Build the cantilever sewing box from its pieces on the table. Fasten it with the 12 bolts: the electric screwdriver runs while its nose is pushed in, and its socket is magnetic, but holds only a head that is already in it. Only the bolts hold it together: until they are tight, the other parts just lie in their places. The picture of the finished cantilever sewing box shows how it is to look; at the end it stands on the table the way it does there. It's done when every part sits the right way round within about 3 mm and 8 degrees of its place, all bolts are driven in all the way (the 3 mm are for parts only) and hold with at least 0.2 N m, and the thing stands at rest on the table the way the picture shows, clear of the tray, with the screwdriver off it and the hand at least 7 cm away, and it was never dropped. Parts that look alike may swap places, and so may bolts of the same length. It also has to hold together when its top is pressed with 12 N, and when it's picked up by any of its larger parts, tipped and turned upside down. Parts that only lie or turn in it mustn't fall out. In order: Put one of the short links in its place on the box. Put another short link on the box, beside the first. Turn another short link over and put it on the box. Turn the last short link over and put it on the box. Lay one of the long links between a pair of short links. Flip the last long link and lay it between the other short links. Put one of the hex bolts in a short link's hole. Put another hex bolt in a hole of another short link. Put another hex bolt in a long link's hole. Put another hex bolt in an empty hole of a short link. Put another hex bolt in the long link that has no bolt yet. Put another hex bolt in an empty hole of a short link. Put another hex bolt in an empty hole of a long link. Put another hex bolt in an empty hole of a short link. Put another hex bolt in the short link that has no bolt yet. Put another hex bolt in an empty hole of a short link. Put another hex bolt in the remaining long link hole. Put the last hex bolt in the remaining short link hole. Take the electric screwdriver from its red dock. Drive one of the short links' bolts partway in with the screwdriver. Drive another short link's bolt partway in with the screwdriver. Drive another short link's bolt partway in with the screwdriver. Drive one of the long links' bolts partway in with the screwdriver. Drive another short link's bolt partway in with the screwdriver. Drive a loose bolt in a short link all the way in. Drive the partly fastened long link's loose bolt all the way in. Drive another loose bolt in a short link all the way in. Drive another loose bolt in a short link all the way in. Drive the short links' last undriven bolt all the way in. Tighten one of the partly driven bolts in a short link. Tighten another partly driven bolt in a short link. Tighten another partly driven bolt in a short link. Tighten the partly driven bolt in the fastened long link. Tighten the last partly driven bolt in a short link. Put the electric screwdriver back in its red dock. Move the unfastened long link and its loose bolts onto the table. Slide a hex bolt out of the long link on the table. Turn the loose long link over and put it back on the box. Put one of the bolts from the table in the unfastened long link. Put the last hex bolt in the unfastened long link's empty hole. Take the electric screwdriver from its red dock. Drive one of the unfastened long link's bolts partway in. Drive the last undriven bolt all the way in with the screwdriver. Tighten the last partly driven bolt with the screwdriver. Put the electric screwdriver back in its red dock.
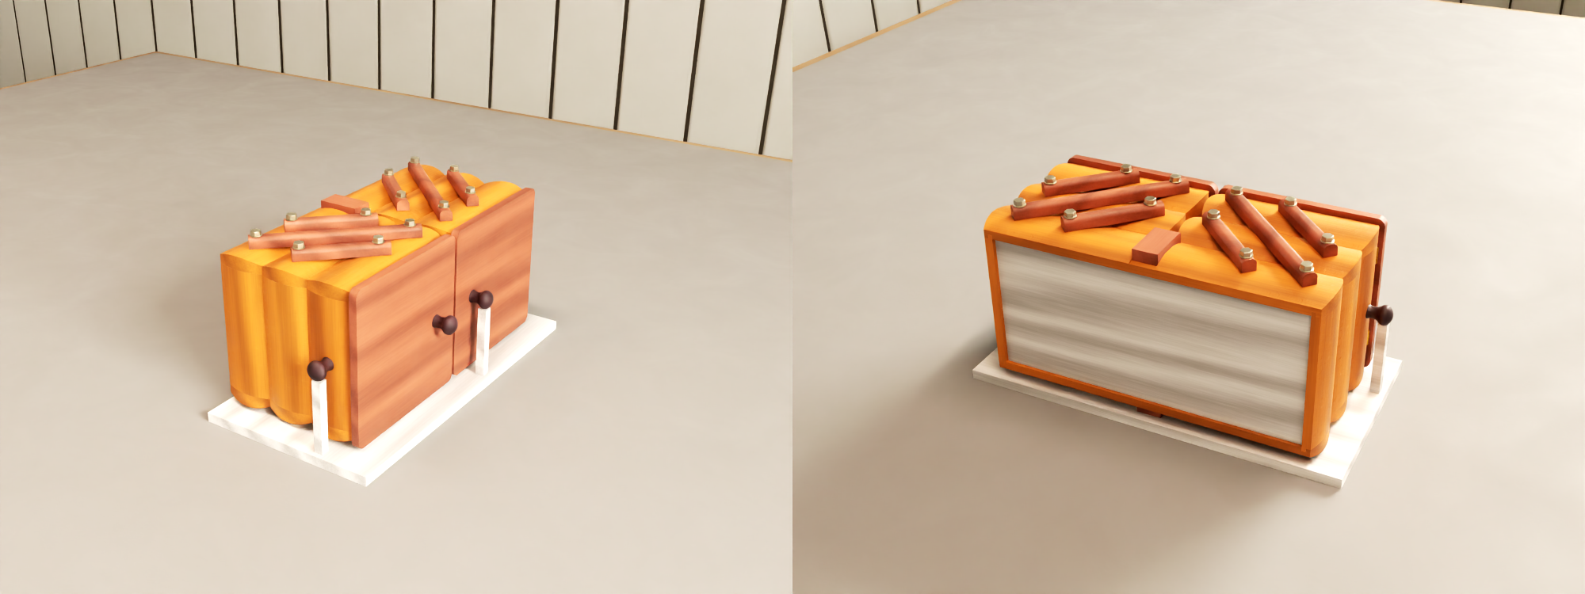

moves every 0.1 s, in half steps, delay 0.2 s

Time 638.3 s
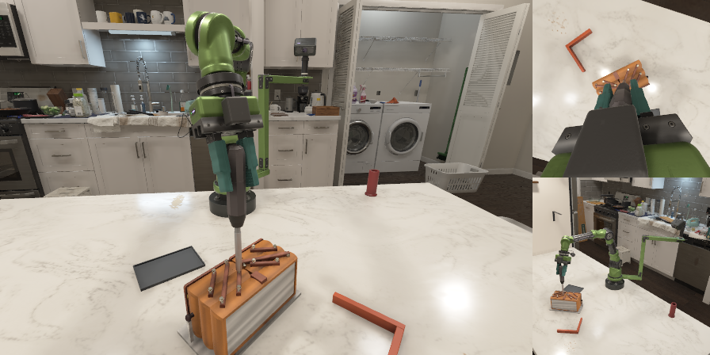C519 R489540343518594471416499445033e481483437

hold
R500508500
hold
R500508498
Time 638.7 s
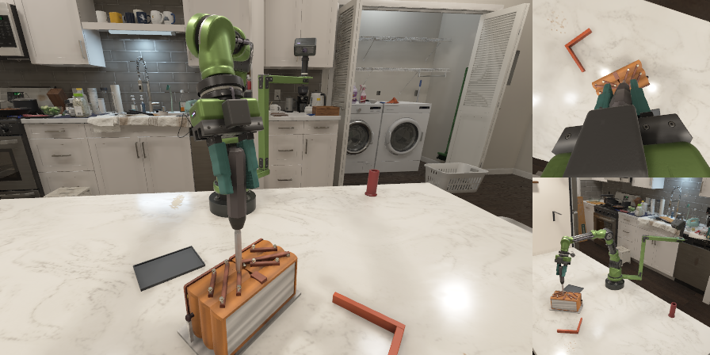C519 R489540343518594471416499445033e481483437

hold
hold
hold
R500508500
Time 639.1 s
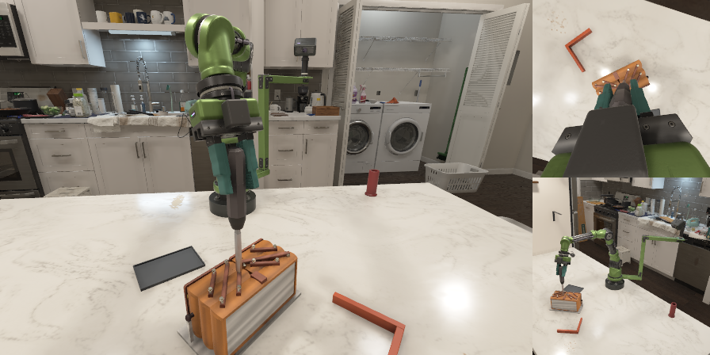C519 R489540343518594471416500445033e481483437

hold
hold
R502508500
hold
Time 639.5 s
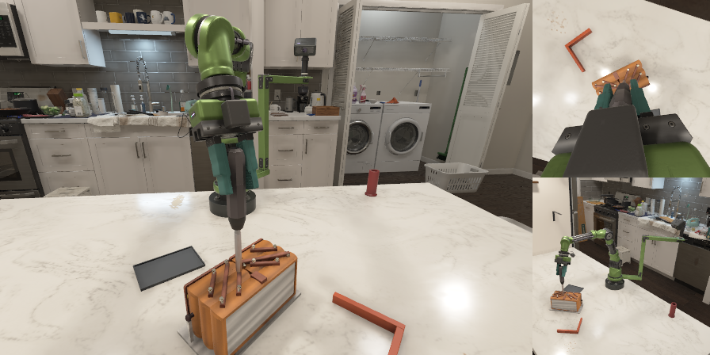C519 R489540343519594471416500445033e481483437

hold
R500508500
R500506500
R500502500
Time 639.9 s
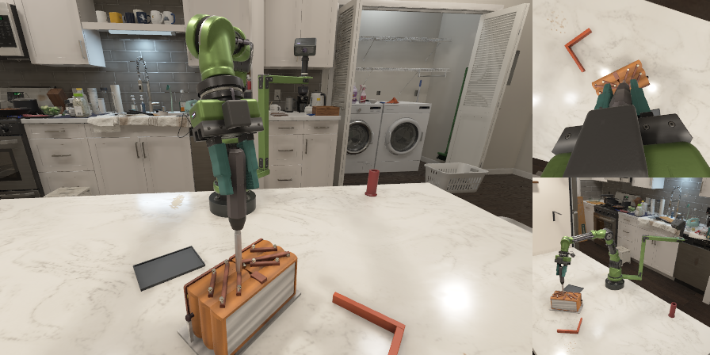C519 R489540343518594471416499445033e481483437

R500500498502500500500
R497502496504500497500
R497504494504500499500
R506504497503500504500
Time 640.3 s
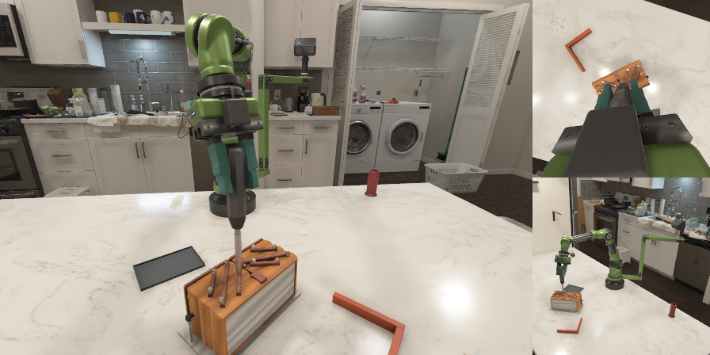C519 R489540343519594471416500445033e481483437

R509504502499500506500
R505504507495500505500
R500502510494500499500
R493502505497500494500
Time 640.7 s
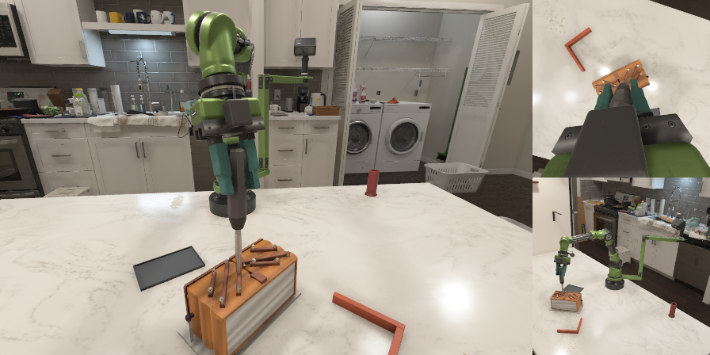C519 R490540342517595472416499445033e482484436

R492502499501500494500
R497500496504500499500
R503500495
R504500497
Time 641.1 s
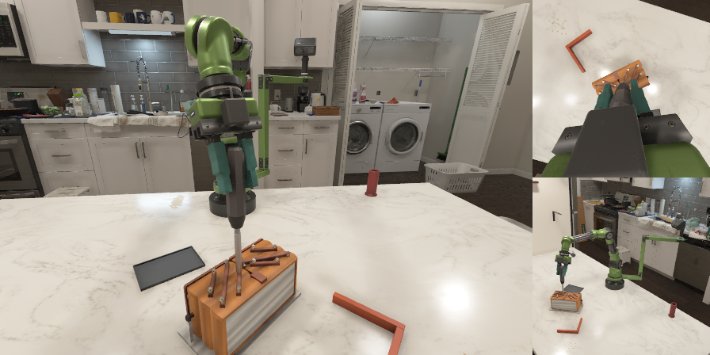C519 R489540343519593470416500445033e480483438

R502500500500500502500
hold
hold
hold
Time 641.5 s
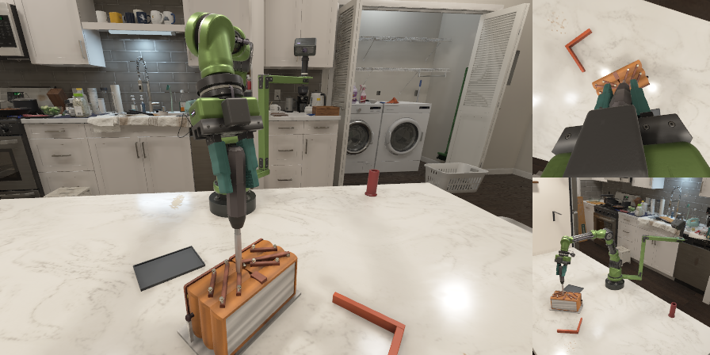C519 R489540343518594471416499446033e481483437

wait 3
R500498500
R500494500
R500492500
R500488500
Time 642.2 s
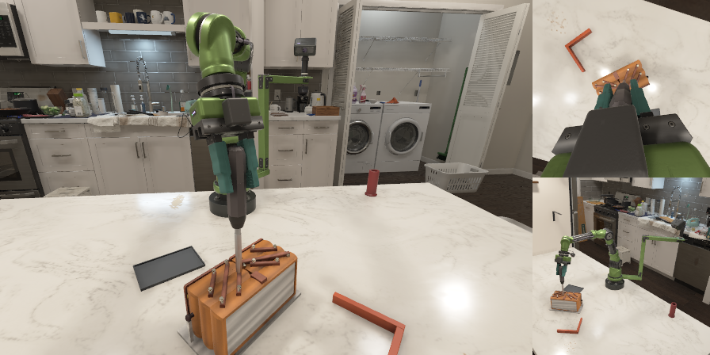C519 R489540343518594471416499445033e481483437

R500488500
hold
hold
hold
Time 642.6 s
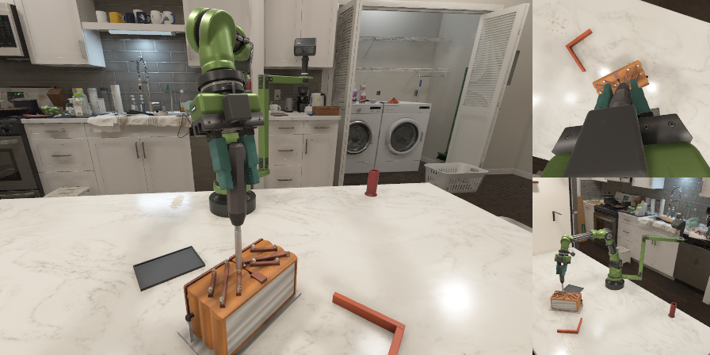C519 R489538343518594471416499445033e481483437

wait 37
R498496500
R498494500
R492488503500500498500
R483482509499500496500
R471484518499500492500
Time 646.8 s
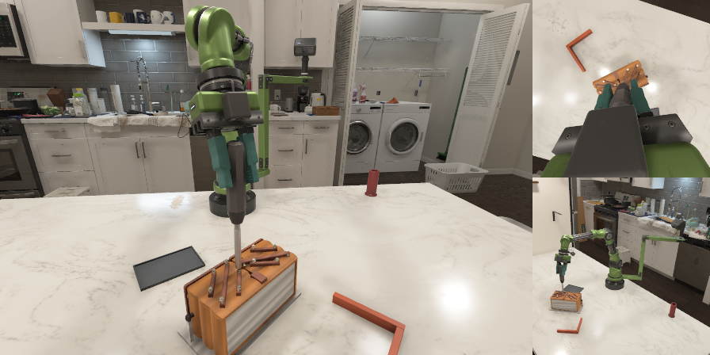C519 R489537343518594471416500445033e480483437

R458492526500500490500
R462500525501500492500
R477506517499500496500
R489508506500500498500
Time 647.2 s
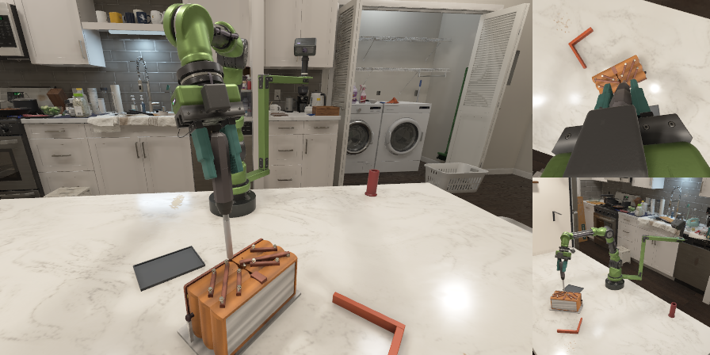C519 R482535347524593471416504446033e477481441

R494506501
R498504500
R500504500
hold
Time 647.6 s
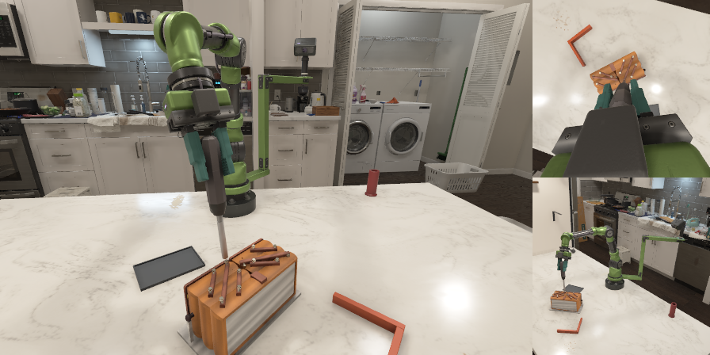C519 R480537348525592470416505445033e475480443

R502500500
R502500500
hold
hold
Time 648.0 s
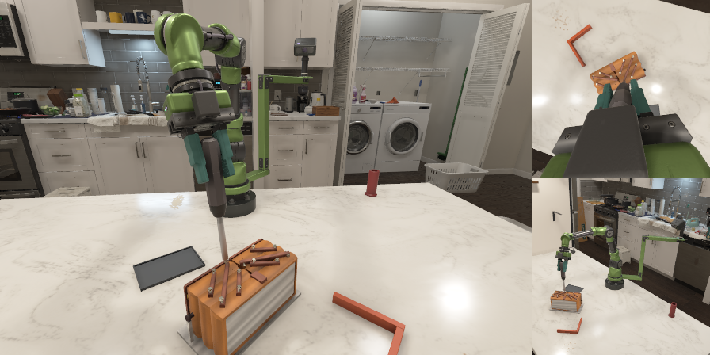C519 R480538348525592470416505445033e476480442

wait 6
R498502502
R498506502
R500510502
R502512500
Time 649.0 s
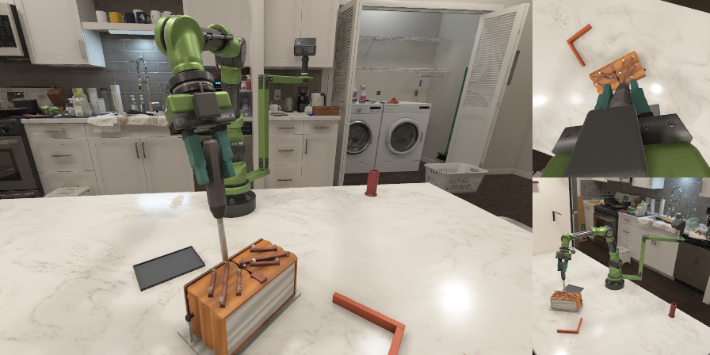C519 R480538349525592470416505445033e475480443

R504514499500500502500
R506512499501500504500
R508510501501500508500
R510508498502500510500
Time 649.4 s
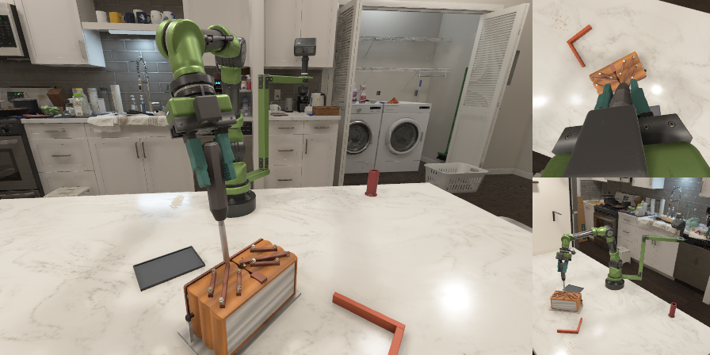C519 R480539348525592469416505445033e476480443

R510504498501500508500
R510498498501500508500
R506498499
hold
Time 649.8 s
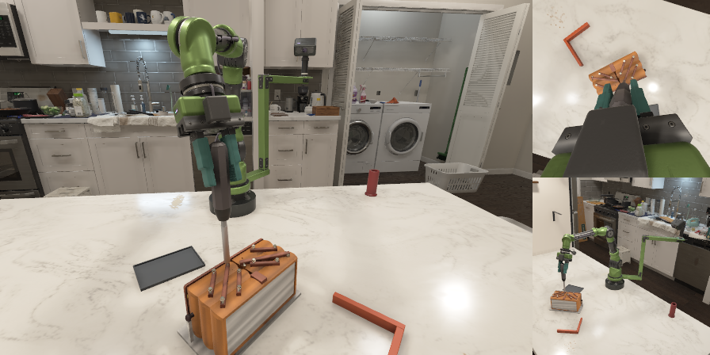C519 R483539348520593470416501445033e477480443

hold
hold
hold
hold
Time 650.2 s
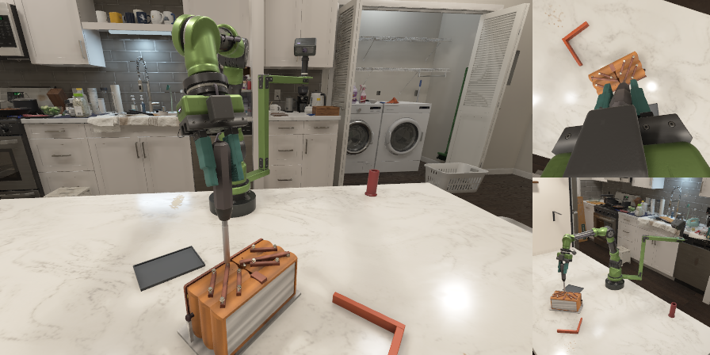C519 R483539348519594471416500445033e477481442

hold
hold
hold
hold
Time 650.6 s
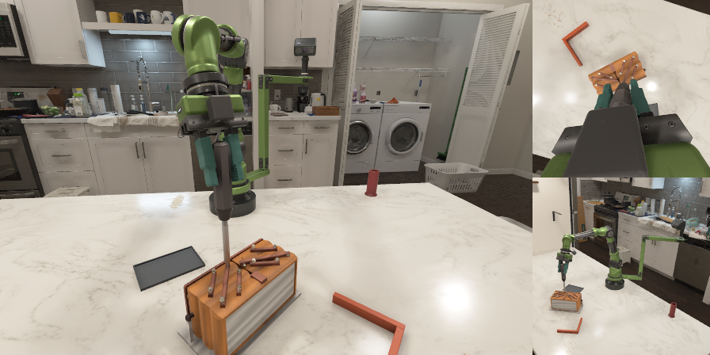C519 R483539348519594471416500445033e477481442

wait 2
R502500500
hold
R500500502
R498500502
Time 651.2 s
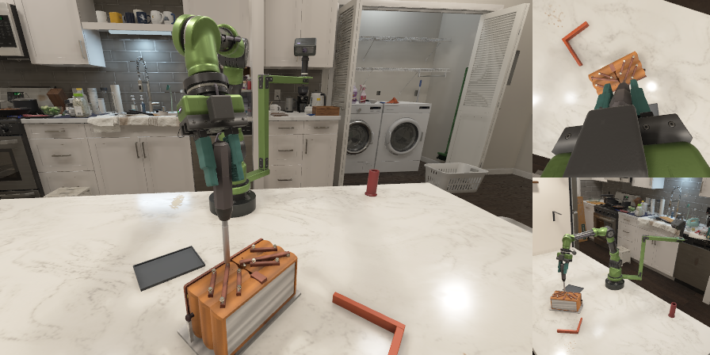C519 R483539348519594471416500445033e477481442

R496500501
hold
R500500498502500502500
R502500498
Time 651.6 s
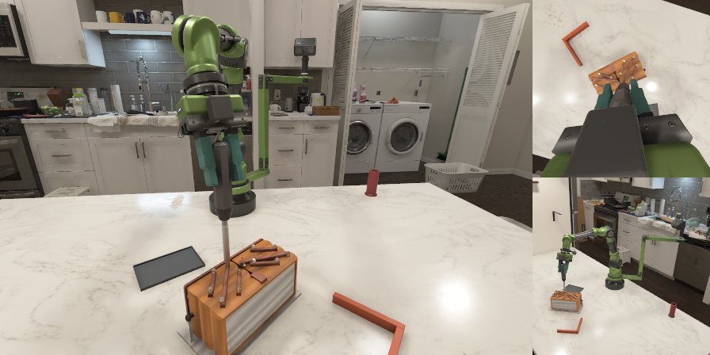C519 R483539348519594470416500445033e477480443

R504500501
R503500504
R501502504
R496502503
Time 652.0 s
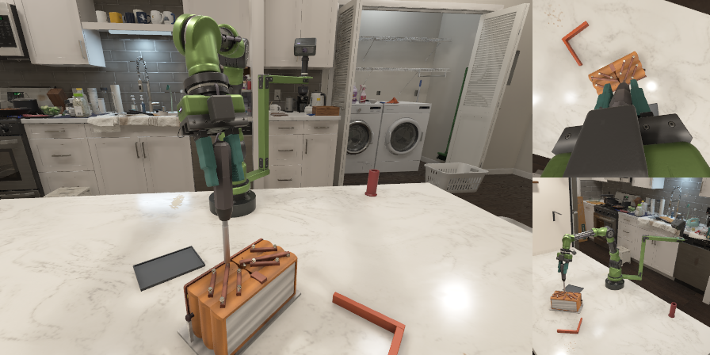C519 R483539348518594471416499445033e478481442

R496502501
hold
R500506500
R502510500
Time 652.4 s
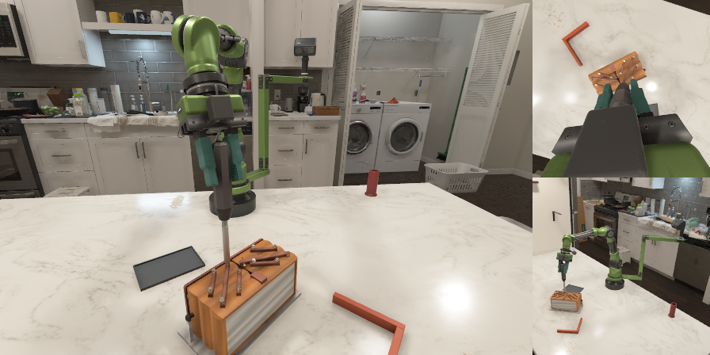C519 R483539348519594471416500445033e477480443

R502514500
R502512500
R502510502
hold
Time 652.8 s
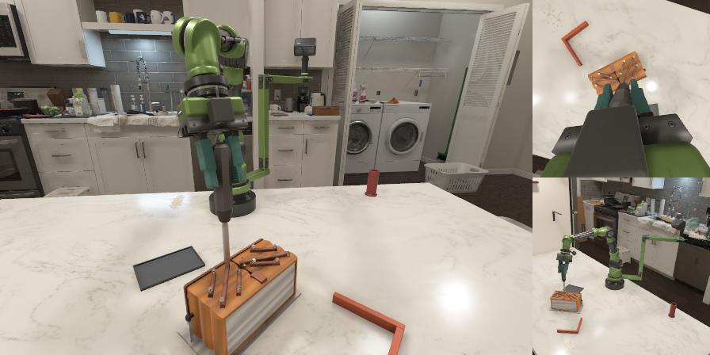C519 R483540348519594471416500445033e478481442

R500508502
R500508500
hold
hold
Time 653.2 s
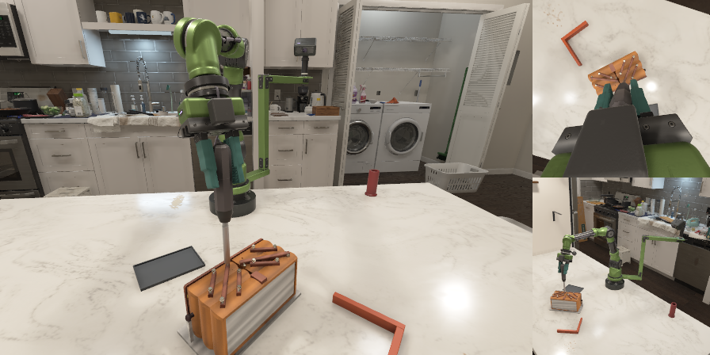C519 R483540348519594471416500445033e477481442

hold
hold
R500510502
hold
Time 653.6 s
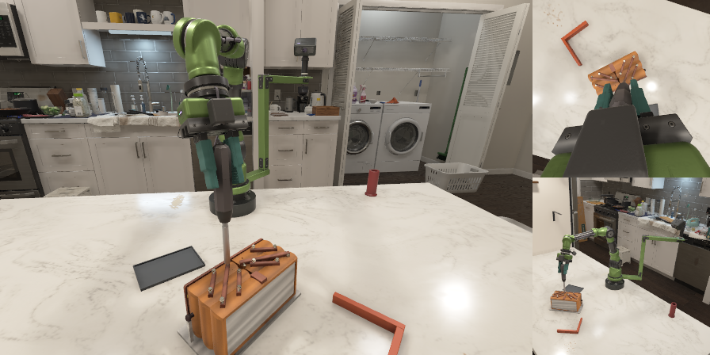C519 R483540348519594471416500445033e478481442

hold
hold
hold
R500508500
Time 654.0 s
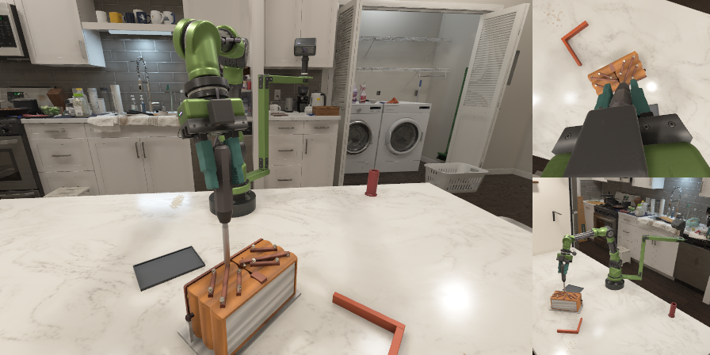C519 R483540348519594470416500445033e477481443

hold
R500506500
R502502500
R500500498502500500500
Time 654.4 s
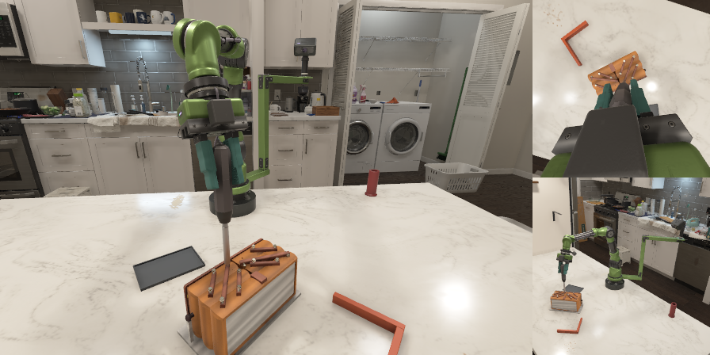C519 R483540348519594471416500445033e477481442

R497502494504500497500
R499504496504500499500
R506506499501500506500
R507504505497500507500
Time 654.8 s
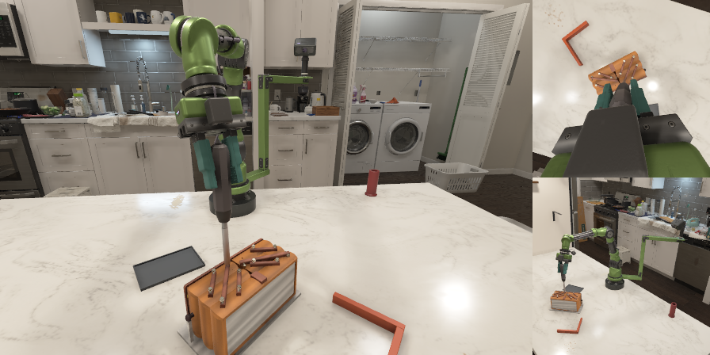C519 R483540347520594472416501445033e478481441

R502504510494500503500
R496504509496500499500
R490502502499500494500
hold
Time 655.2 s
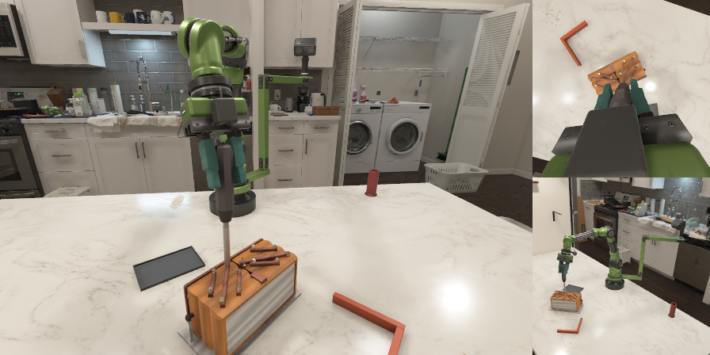C519 R484540349518593469416498445033e477480444

R501500496504500501500
hold
R502500498503500504500
hold
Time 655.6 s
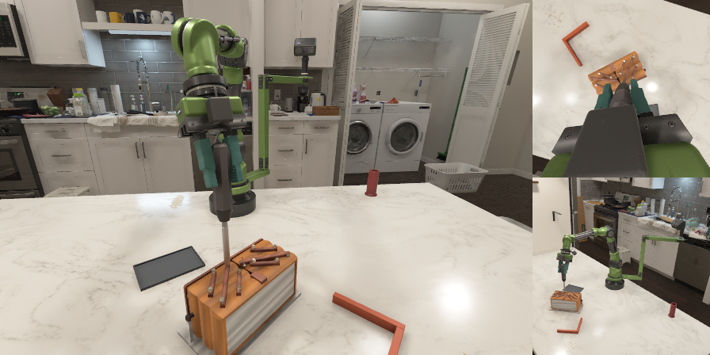C519 R483540348519594471416500446033e477481443

R500500500
hold
hold
hold
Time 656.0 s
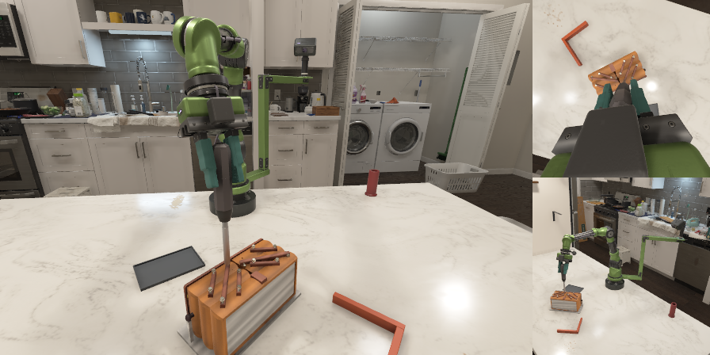C519 R483540348519594471416500446033e478481442

hold
hold
R500498500
R500494500
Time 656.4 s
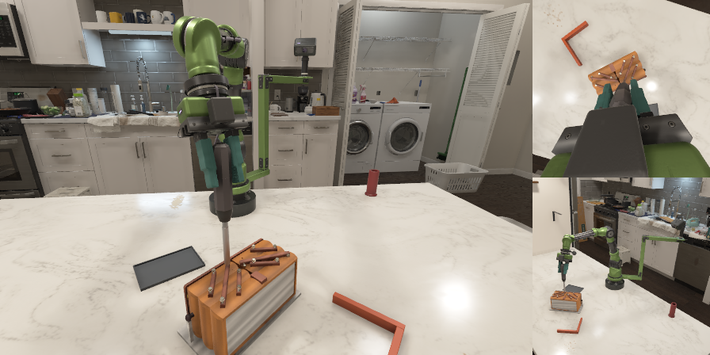C519 R483540348519594471416500446033e478481442

R500492500
R500488500
hold
R500494500
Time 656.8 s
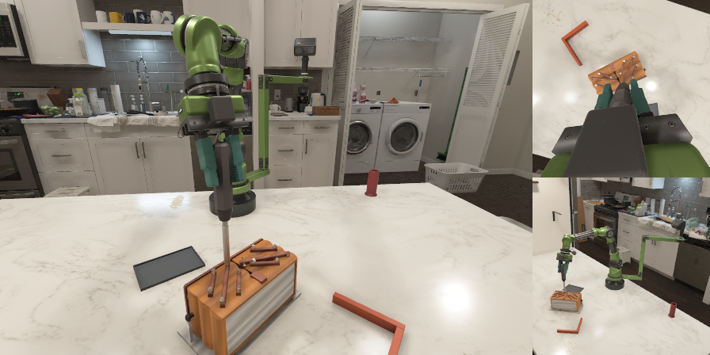C519 R483539348518594471416500446033e478481442

hold
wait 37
R500496500
R495490497
R490486490
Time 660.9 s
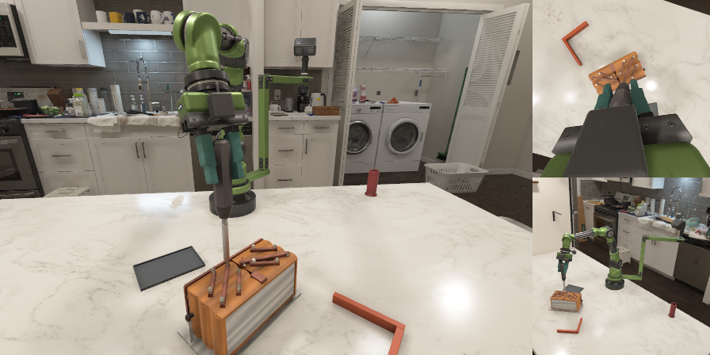C519 R483538348518594471416499446033e478481442

R482488481
R475492474
R480498477
R487504486e507508482
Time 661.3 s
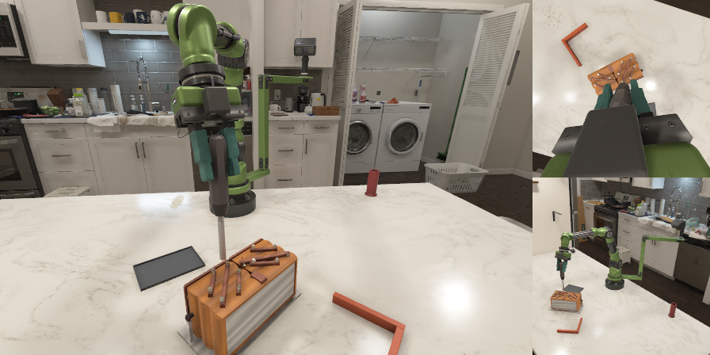C519 R480536345518594471416500446033e478482438

R495504495
R500504498
R500504500
hold
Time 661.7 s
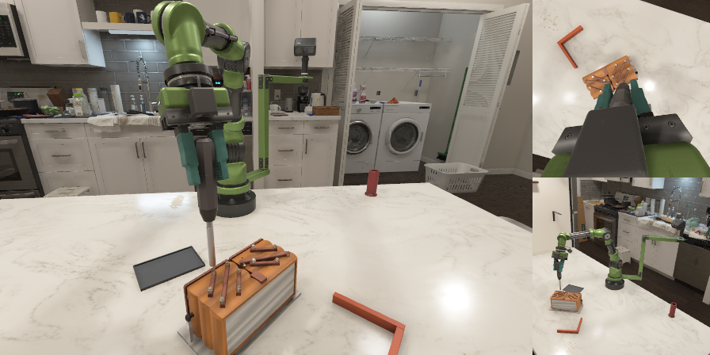C519 R478537342518594471416500445033e478483436

R500502500
hold
hold
hold
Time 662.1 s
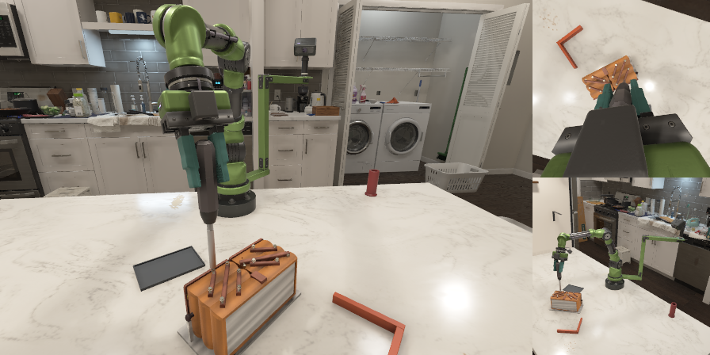C519 R478538342518594471416499445033e479483436

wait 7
R498502500
R498506500
R500508500
R500512500
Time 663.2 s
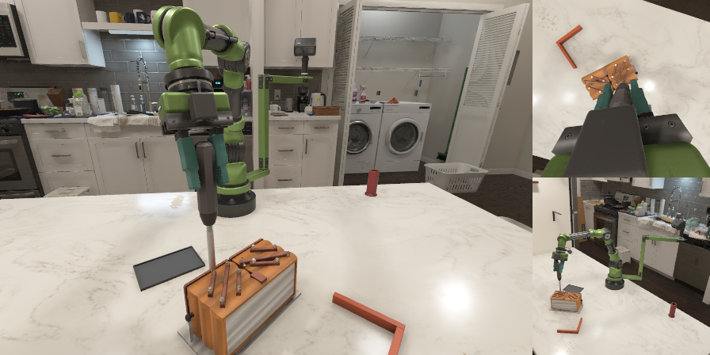C519 R478538342518594471416499446033e479483436

R500516500
hold
R500512500
R500510500500500500500
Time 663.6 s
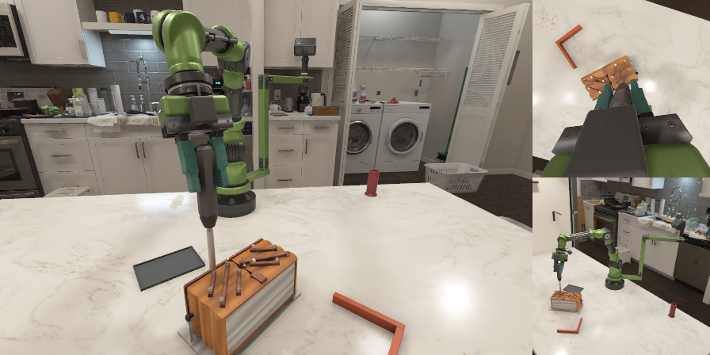C519 R478539342518594471416500446033e479483436

R500508498
R500502500
R500498500
hold
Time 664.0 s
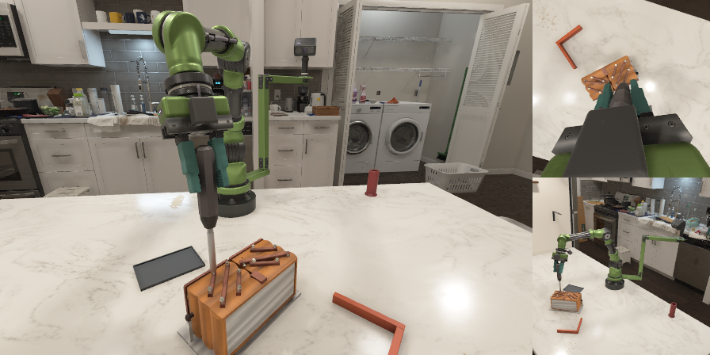C519 R478539342519594471416500446033e479484436

hold
hold
hold
hold
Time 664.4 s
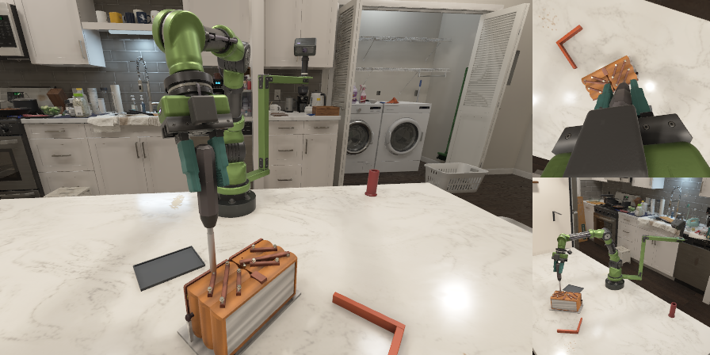C519 R478539342519594471416500446033e478484436

hold
hold
hold
hold
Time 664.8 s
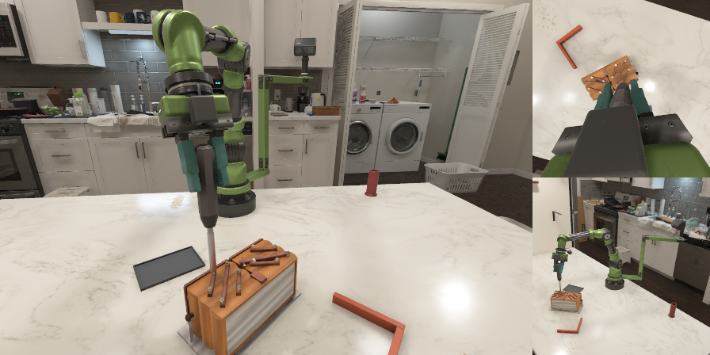C519 R478539342519594471416500446033e478484436

hold
hold
R500502502
hold
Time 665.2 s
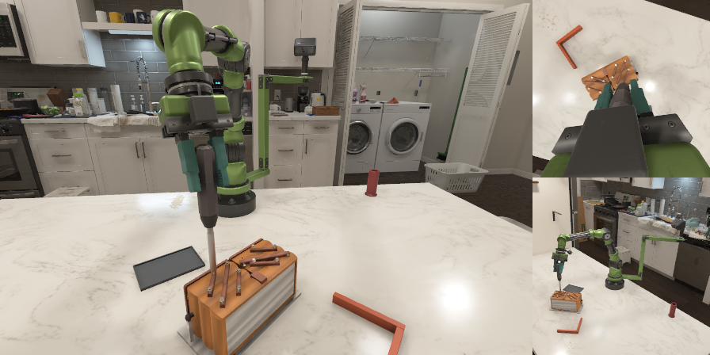C519 R478539342519594471416500446033e478483436

R498502502
R498502500
R500502498
hold
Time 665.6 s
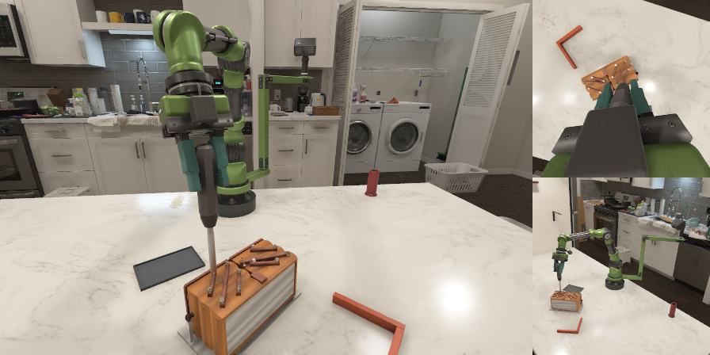C519 R478539342519594471416500446033e478483436

R502502500
hold
R502502502
R498502502
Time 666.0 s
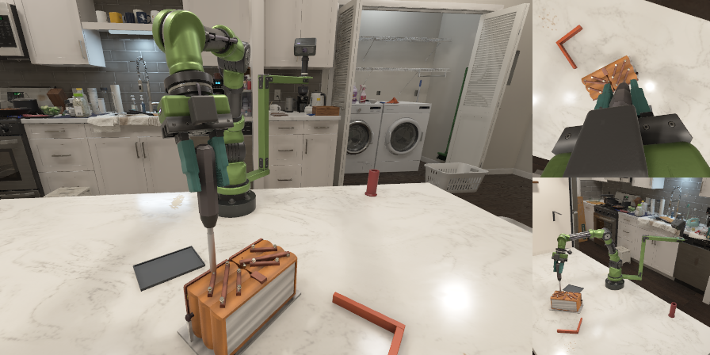C519 R478539342518594471416500446033e479484436

R496502503
R496502499
R499502496
R500504498
